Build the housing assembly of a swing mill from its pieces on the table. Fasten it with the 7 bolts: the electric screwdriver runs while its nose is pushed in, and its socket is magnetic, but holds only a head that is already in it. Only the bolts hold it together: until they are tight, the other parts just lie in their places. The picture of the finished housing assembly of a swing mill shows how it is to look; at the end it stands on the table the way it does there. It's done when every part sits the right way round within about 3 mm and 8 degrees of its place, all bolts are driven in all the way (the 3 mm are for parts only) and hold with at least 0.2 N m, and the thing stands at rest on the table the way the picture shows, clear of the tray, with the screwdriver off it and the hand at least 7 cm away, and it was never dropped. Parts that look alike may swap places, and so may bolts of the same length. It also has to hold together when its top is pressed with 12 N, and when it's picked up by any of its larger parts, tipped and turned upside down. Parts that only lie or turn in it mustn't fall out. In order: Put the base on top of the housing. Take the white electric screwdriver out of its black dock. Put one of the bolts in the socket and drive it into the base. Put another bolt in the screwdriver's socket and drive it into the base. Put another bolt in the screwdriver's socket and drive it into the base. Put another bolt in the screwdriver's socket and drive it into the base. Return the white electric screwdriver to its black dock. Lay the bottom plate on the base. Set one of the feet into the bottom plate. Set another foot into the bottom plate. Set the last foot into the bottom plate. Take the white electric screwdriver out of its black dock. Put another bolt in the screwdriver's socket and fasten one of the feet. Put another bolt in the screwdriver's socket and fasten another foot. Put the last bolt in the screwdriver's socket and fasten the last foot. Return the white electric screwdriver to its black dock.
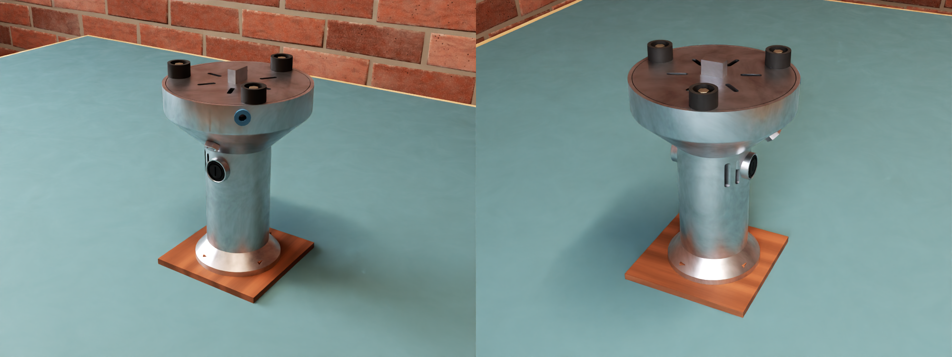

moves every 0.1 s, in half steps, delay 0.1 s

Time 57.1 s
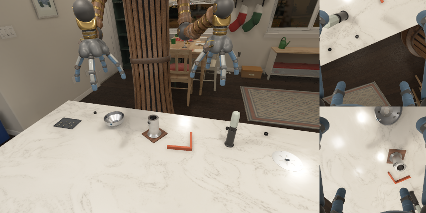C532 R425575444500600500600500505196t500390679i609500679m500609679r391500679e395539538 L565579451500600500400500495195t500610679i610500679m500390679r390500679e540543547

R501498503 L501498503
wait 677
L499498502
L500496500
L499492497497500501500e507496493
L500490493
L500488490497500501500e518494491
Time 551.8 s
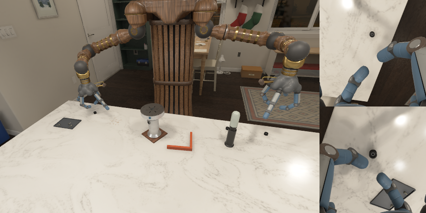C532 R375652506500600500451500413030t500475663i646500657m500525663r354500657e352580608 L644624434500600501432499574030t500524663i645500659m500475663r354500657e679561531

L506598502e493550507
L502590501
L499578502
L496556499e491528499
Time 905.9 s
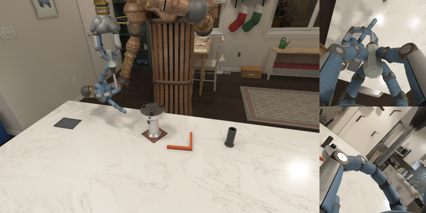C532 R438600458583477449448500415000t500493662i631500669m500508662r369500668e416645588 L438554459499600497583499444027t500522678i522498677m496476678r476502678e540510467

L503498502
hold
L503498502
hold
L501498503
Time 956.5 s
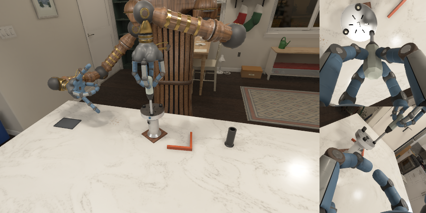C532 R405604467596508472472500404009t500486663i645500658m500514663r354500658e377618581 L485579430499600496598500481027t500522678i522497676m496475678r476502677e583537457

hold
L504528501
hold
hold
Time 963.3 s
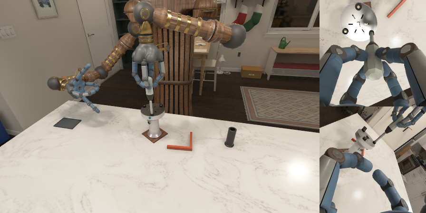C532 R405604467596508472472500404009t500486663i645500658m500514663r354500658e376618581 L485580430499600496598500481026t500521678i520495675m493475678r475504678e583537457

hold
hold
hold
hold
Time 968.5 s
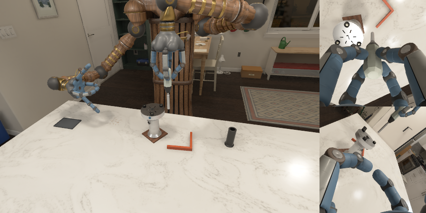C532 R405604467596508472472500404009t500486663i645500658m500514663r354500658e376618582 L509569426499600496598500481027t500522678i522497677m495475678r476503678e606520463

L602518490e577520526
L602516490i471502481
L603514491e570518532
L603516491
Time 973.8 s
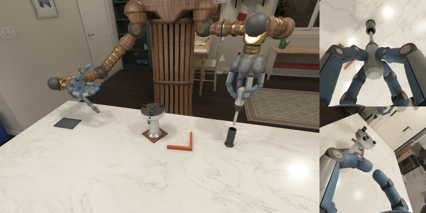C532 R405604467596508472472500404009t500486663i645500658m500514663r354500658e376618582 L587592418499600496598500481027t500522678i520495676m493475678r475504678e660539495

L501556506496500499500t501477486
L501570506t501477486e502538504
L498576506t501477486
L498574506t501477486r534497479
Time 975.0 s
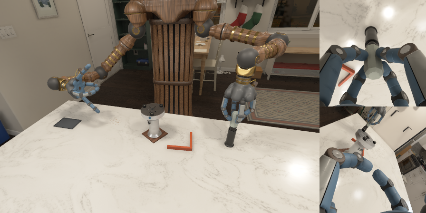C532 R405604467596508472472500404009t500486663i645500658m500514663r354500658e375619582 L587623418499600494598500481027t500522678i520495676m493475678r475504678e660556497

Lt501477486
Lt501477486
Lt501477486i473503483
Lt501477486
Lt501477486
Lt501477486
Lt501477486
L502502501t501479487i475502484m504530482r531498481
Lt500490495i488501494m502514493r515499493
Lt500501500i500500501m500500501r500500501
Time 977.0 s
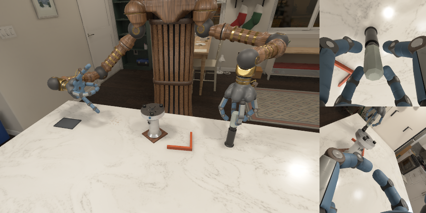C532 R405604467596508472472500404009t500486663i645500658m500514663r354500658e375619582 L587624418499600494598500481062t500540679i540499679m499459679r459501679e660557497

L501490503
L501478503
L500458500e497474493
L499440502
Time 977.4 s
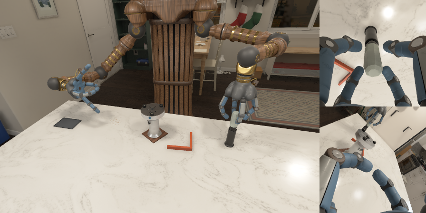C532 R405604467596508472472500404009t500486663i645500658m500514663r354500658e375619582 L587621418499600494598500481062t500540679i541500679m500459679r459500679e661556497

L499432502
L496436502
L498448503
L501464503e496476492
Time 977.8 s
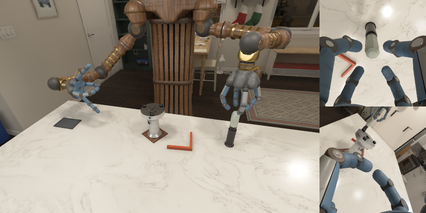C532 R405604467596508472472500404009t500486663i645500658m500514663r354500658e376618582 L586608418499600493598500481062t500540679i541500679m500459679r459500679e660548496

Re496498495 L501480503
hold
L502496501
hold
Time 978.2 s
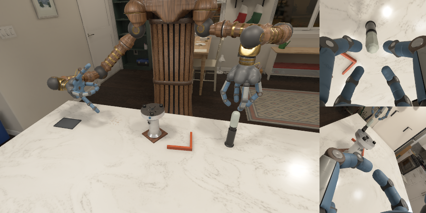C532 R405604467596508472472500404009t500486663i645500658m500514663r354500658e375618582 L586603419499600494598499481062t500540679i541500679m500459679r459500679e660543496

hold
hold
hold
hold
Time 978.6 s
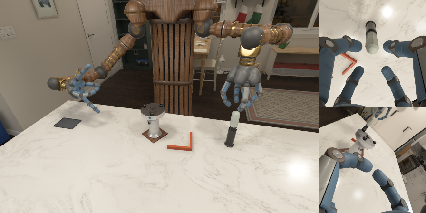C532 R405604467596508472472500404009t500486663i645500658m500514663r354500658e375618582 L586604418499600494598500481062t500540679i541500679m500459679r459500679e660544496

hold
hold
hold
hold
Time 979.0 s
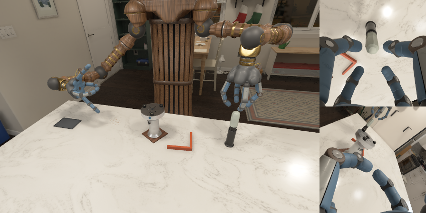C532 R405604467596508472472500404009t500486663i645500658m500514663r354500658e375618582 L586604418499600494598500481062t500540679i541500679m500459679r459500679e661544496

done
